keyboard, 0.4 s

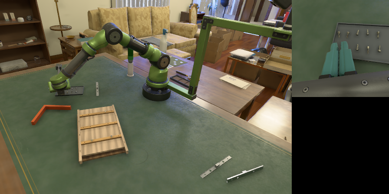R -443 519 877, -38 59 71, 88 0 47, 6. Camera 1331, 3 53 85, 100 -5 0

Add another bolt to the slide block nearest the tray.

> d54 r37 s51 k18 e3 l9 x6
